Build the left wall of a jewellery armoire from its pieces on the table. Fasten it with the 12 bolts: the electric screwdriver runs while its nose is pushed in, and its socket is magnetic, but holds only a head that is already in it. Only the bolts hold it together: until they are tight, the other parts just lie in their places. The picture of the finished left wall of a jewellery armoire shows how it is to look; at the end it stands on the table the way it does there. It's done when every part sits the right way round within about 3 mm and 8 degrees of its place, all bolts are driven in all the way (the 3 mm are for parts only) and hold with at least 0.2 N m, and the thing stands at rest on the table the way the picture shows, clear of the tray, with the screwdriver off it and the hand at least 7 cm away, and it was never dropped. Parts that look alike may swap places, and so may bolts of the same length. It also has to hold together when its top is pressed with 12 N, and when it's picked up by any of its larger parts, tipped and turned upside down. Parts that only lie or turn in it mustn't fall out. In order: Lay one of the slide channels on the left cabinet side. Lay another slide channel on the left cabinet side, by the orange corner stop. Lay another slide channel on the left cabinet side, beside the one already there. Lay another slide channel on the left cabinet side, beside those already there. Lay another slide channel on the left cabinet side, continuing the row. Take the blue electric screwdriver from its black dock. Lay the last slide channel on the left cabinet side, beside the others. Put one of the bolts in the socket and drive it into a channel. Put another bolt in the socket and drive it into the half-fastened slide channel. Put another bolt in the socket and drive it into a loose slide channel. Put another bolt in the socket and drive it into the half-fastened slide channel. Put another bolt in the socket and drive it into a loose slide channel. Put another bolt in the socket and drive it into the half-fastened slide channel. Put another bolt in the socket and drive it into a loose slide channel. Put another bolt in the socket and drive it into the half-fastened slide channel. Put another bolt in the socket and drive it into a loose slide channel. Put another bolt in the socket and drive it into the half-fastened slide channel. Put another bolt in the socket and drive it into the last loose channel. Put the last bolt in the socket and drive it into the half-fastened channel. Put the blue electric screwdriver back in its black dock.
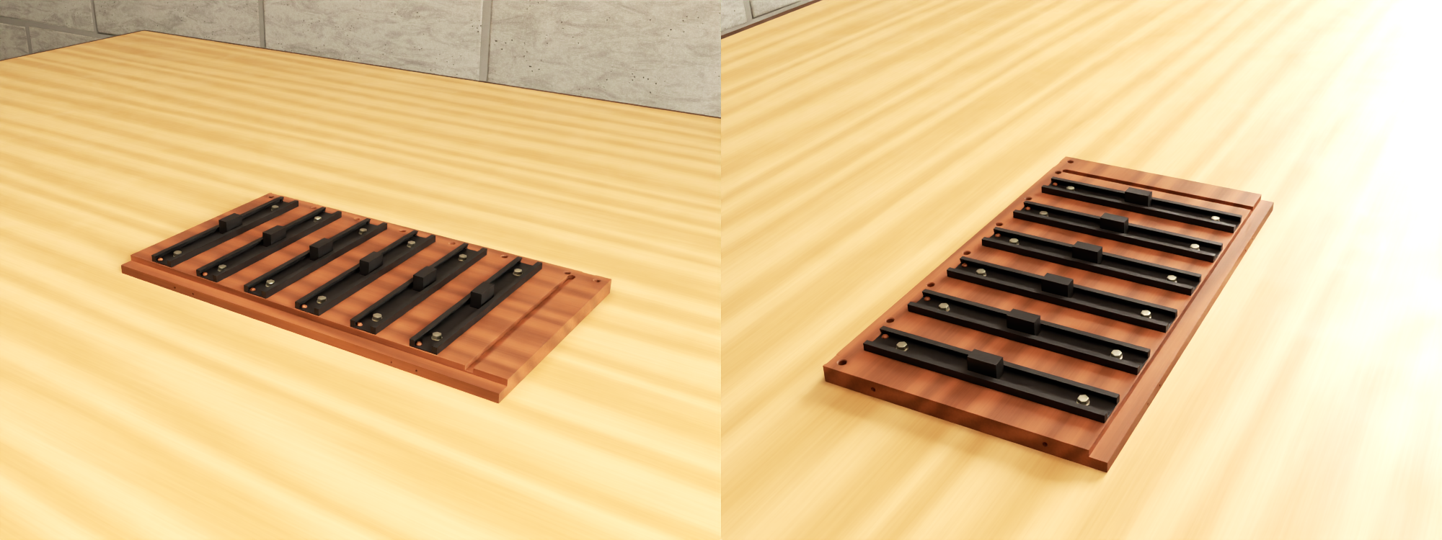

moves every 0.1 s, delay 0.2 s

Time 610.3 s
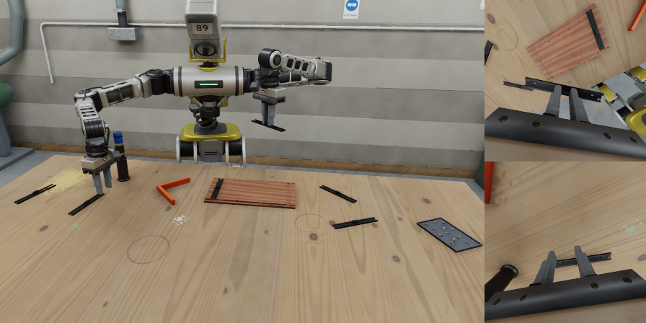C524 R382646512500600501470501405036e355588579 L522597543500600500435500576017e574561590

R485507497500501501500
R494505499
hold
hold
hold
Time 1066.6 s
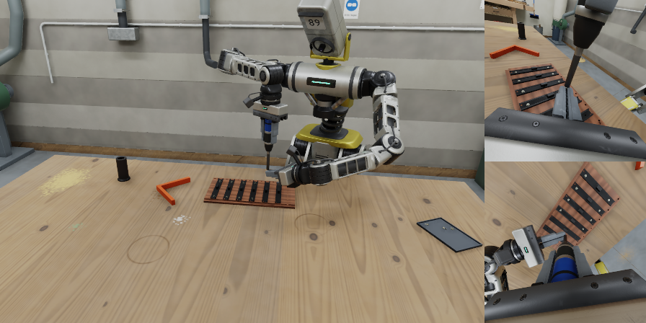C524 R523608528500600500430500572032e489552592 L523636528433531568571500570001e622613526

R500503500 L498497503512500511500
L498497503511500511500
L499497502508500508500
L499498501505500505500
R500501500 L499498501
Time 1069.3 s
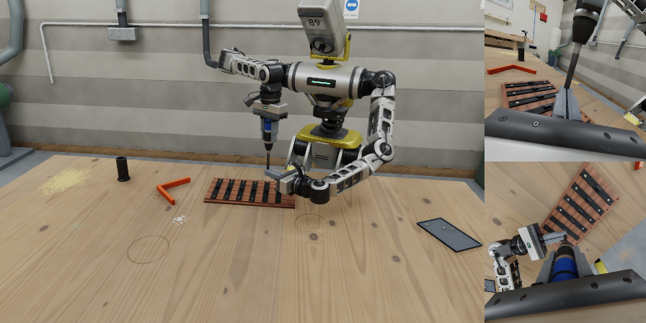C524 R523607528500600500430500572032e489552592 L522635529430502572572500570001e617619532

hold
hold
L501500499
R500498500 L503500497
R500499501 L507500493500500499500
R501501505 L514501488502499496500
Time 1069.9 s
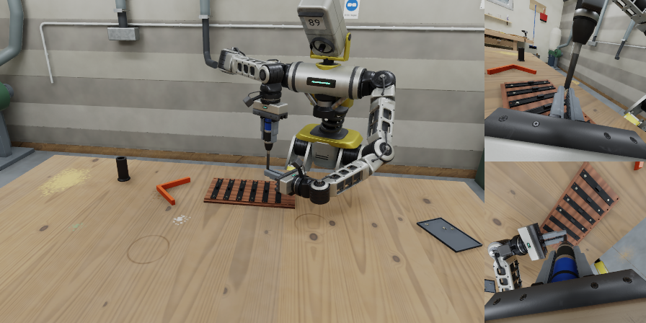C524 R523607528500600500430500572032e489552592 L522635529430502572572500570006e617619532

R501507510 L522502484504499491500
R501517519 L532503482507497483500
R501526525e485506514 L539504482511496475500
R502530526 L546507482514495467500
R502527521501500499500 L548507482516494464500
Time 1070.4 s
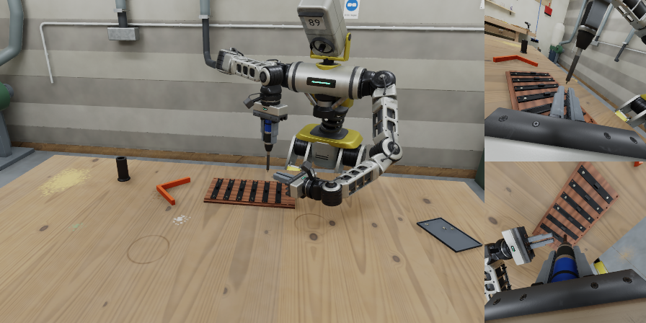C524 R523610533500600500430500572032e486553595 L531636522429508570569486571006e625618529

R501521514 L550507482516492463500
R500514507 L550507482516490463500
R501508502 L550507481515487463500
R500504500 L549507482515485464500
L549507482514483464500
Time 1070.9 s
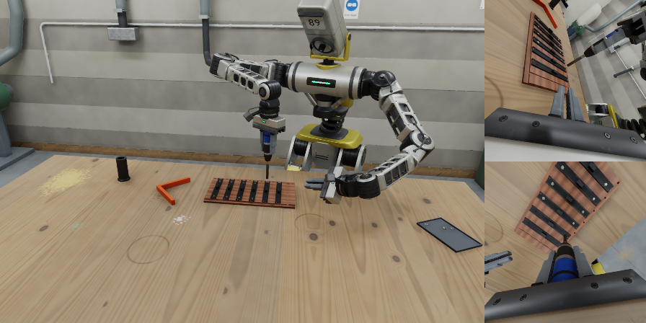C524 R523623542501600500430501572032e481557599 L557640513433533566531432566006e647609523

L549507482513482465503
L549506482512480466503
L550507482512478467503
L549507481510475468500
L549506480509474469496
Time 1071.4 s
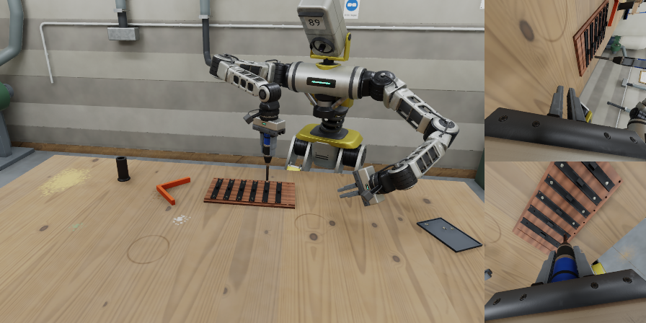C524 R523624542501600500430500572032e481558599 L583643504443558557462419544009e664597523

L549506480508473469500
L550506480508471470500
L550506480506469472500
L550506480504468474500
L549506480503467475500
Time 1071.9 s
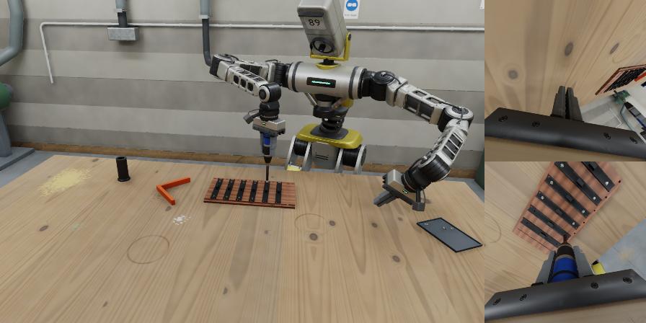C524 R523624542501600500430500572032e481558599 L610647493457579544412452499003e674588527

L547506481502468477500
L540507484501473481500e507491504
L531508488501480485500
L519508493501488490500
L509506497500494495500
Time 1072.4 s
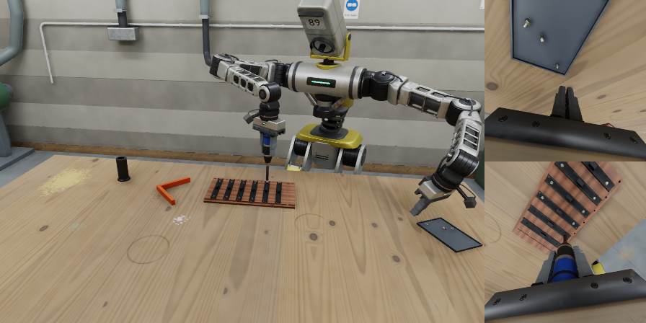C524 R523624542501600500430500572032e481558599 L635650484473592529416492446003e681582531

hold
hold
hold
hold
L500500500
hold
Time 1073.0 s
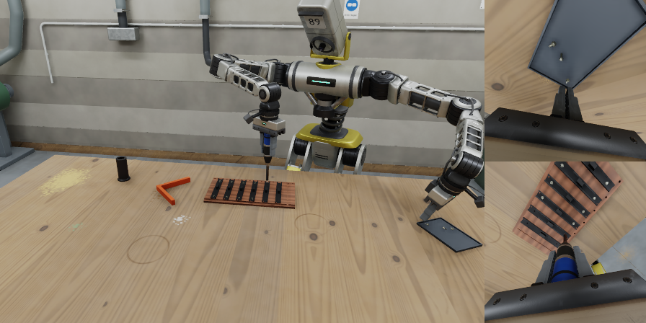C524 R523624542501600500430500572032e481557599 L640652482479594526423500436003e681582531

hold
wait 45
L500501500
R501501499 L500502500500501500500
R501502499 L500504500500502500500
R500503499 L500506500500503500500
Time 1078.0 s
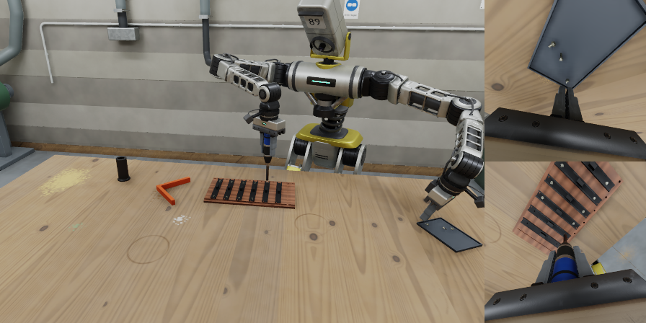C524 R523624542501600500430500572032e481557599 L640653482479594526423500436003e681582531

R500503500 L500506500499503499500
R500504500 L501505500498502498500
R500503500 L501504499496500497500
R500501499 L502503497493500495500
L503502496492500494500
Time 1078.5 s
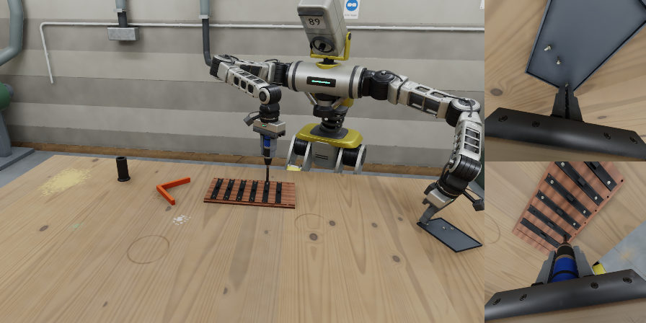C524 R524626542501600500430500572032e481558599 L640655482481595526420500439003e681583530

R501500500 L504501495491500494500
R501500501 L504502495491500494500
R500499502499500500500 L503502496492500494500
R499499501 L503502496493500495500
R498499499 L502501497495500496500
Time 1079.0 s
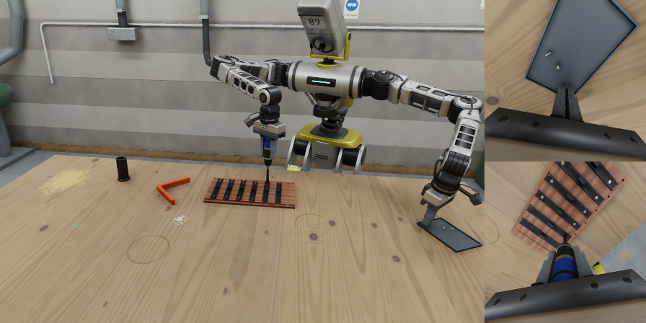C524 R524627542501600501430500572032e481559598 L642656480491599512420500439003e683581532

R499499498
R501499498 L501502499499500499500
R502499499500500501500
R502499501
R500500502 L500502500500500500497
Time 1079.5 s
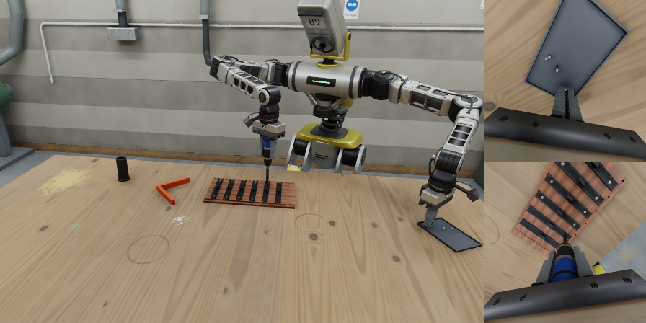C524 R524627542501600500430501572032e481559598 L643657478497600504421500439003e684581533

R498500502
R497499500
R499499498
R500500497
R501501499
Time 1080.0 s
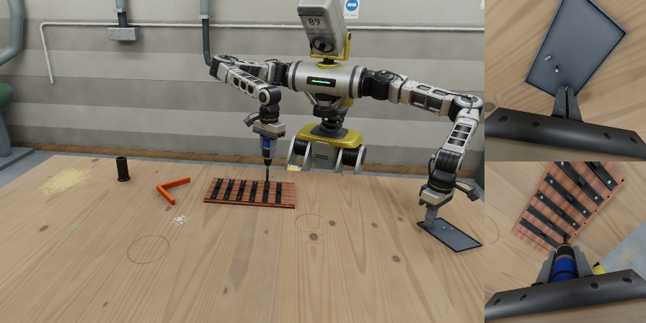C524 R523627542501600500430501572032e481559599 L643657478497600504421500439002e684581533

R501501501
hold
hold
hold
hold
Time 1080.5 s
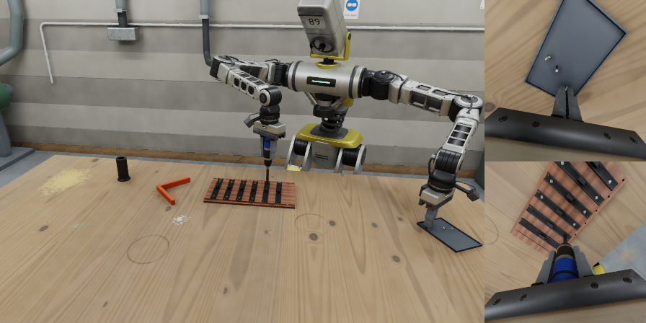C524 R524628542501600500430500572032e481559598 L643657478497600504421500439002e684581533

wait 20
L500500501
L500497501
R500500500 L496492502501503502500
R500501500 L488487505501509504500
R500502500 L477486509502517507500
R500504500 L464488514504526511500
R500505500 L455491518505533514500
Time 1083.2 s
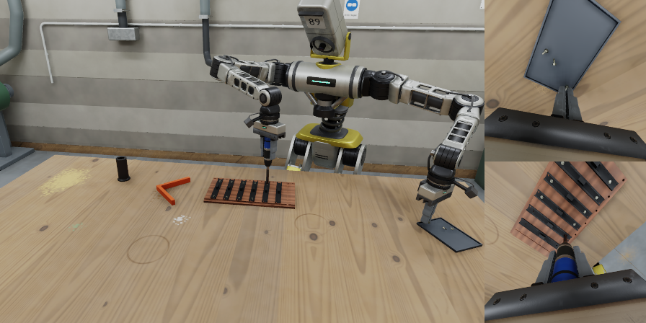C524 R524628542501600500430500572032e481559598 L639653480494600505415497447002e684580533

R500506500 L451493521505537516500
R500506500 L450494522504538517500
R500507500 L450494521502537519500
R500507500 L449494520500536521500e482507488
L449494520499535523500
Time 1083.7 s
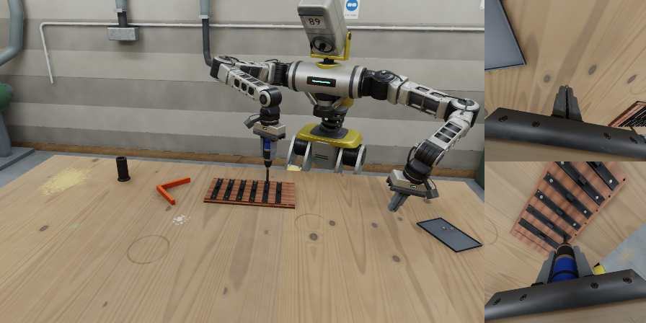C524 R524628542501600500430500572032e481559598 L615648490475594523404474505002e679583529

L449493520498534524500
L450493521497534525500
L450493520495532527500
L450493520493530528500
L450493520492529530500
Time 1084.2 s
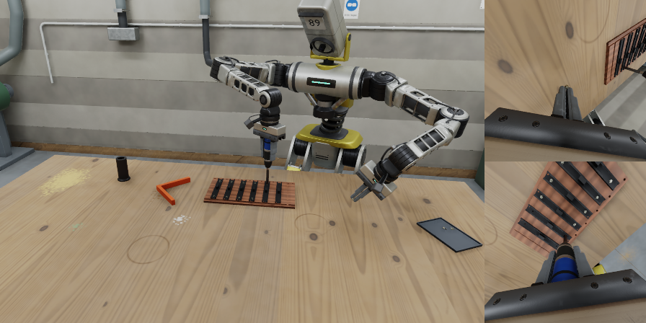C524 R524629542500600500430500572032e481560598 L588645501458581541445441559002e668589523

L449492520491528531500
L450492520490526531500
L450492520489524532500
L450492519488522534500
L450492519487520535500
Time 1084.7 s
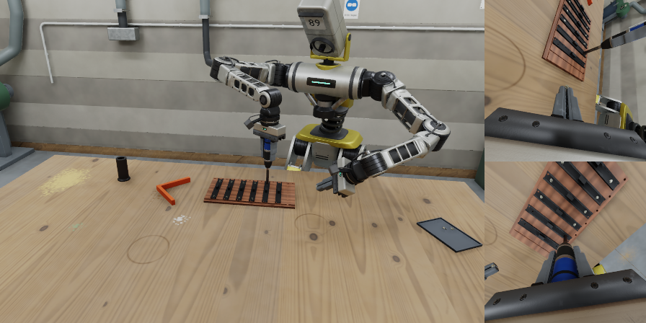C524 R524629542500600500430500572032e481560598 L561641511443561556516442580002e654599520

L453493519487518534500
L457493518488516532500
L464493514490512526500
R500505500 L476496510493508518500
L487498505496505510500
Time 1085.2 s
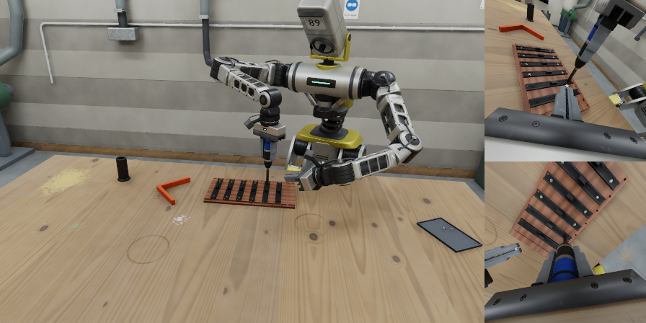C524 R524629542501600500430500572032e481560598 L536637521434537566566487574002e635610523

L495499502498502504500
hold
hold
hold
hold
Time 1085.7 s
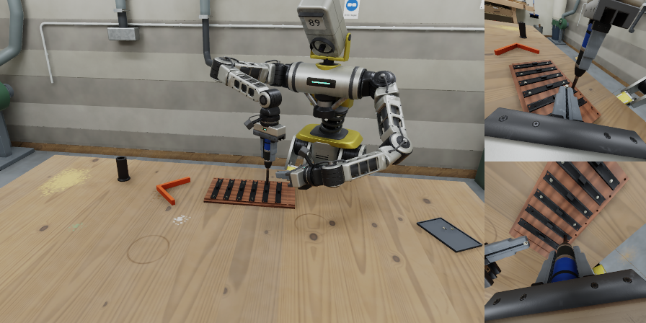C524 R524629542500600500430500572032e481560598 L531636523434532568572500570002e628612524

hold
hold
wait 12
R500503500
R499502499501500499500
R498501497504500497500
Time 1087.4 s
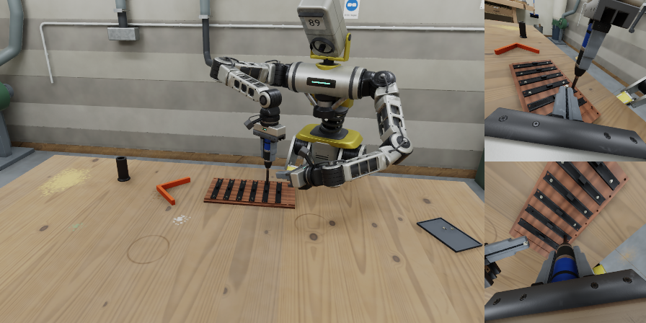C524 R524629542501600500430500572032e481560598 L531636523434532568572500570002e628612524

R496501494507500495500
R493502490511500493500
R491503487514500491500
R490505485516500490500
R490505485516500490500 L499501501
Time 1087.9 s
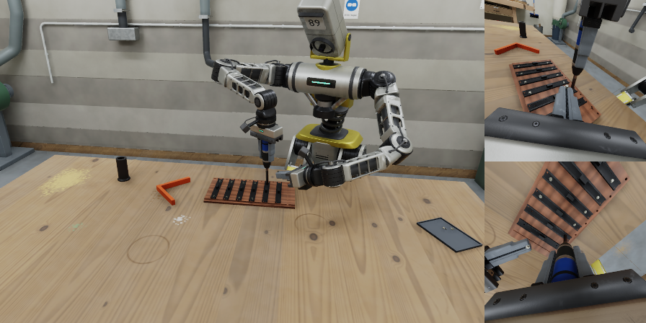C524 R522629539508599511430497571032e483563595 L531636523434532568572500570002e628612524

R492504487514500492500 L492500505
R494500490510500494500 L484500510
R496492494506500496500 L480500512
R499483497 L482500512
R503472498496500502500 L489500507
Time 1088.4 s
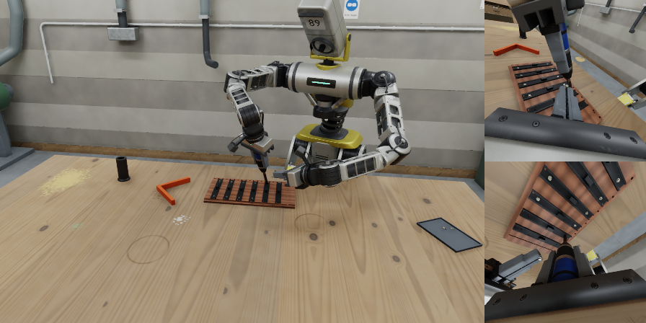C524 R517630532523590537429490570032e496571583 L528636525434532568572500570002e626612525

R506463498490500507500 L496500503
R510456498483500511500
R513454498480500513500
R513459498480500512500
R510470498484500510500e495470516
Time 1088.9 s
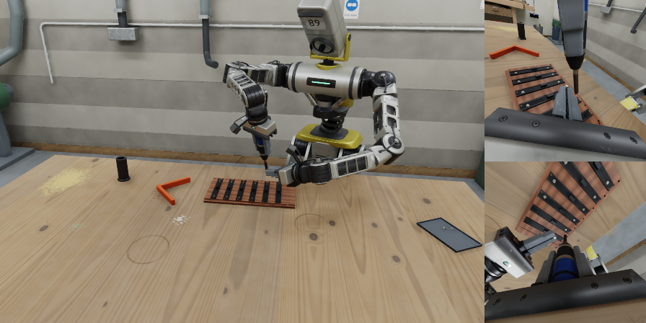C524 R519615531516595526430493571032e493561586 L523636528434532568572500570002e622613525

R506483499490500507500
R503493499495500503500
R501499499498500501500
hold
hold
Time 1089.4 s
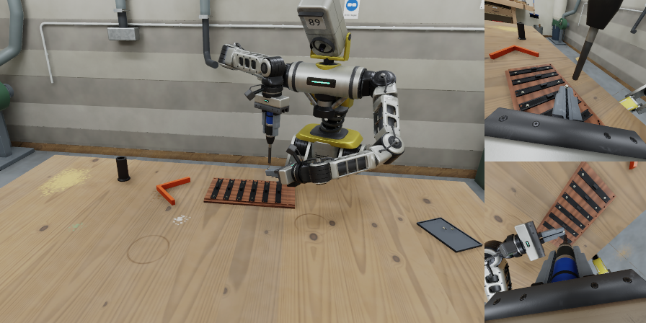C524 R524602530501600501430500572032e490548593 L523636528434532568572500570002e622613525

hold
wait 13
R500500500
R499502499
R498504498
R497506498
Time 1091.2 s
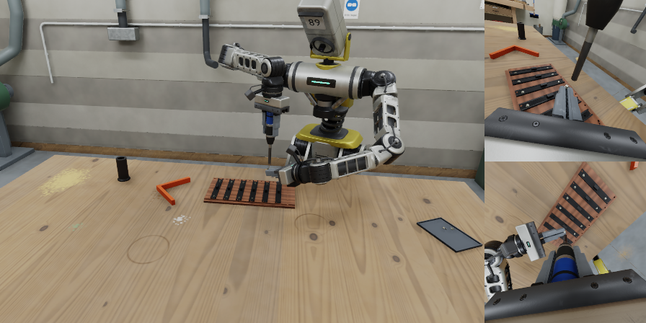C524 R524602530500600500430500572032e490548593 L523636528434532568572500570002e622613525

R497506498
R498506498
R499505499
R500504500
R500503500
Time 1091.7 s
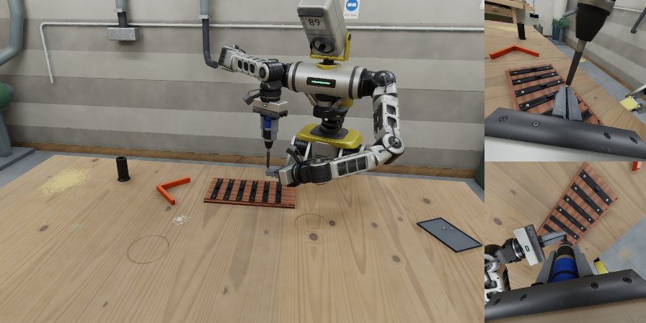C524 R523605529501600500430500572032e490549593 L523636528434532568572500570002e622613525

R500503500
R500504501
R500505501
R500505501
R500505500
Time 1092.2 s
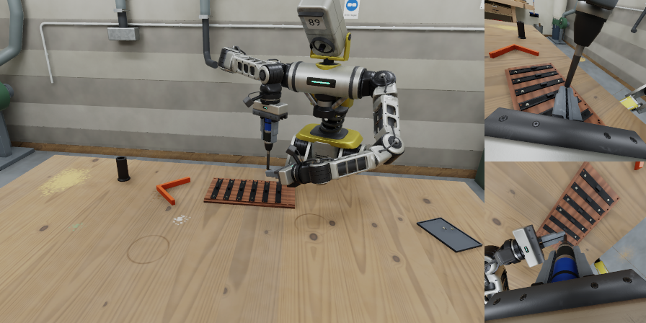C524 R523607529501600500430500572032e489550593 L523637528434533568572500570002e622613526

R500505500 L499496500502500503500
L499496500504500504500
L499497501508500507500
L499497502510500510500
L498497502511500511500
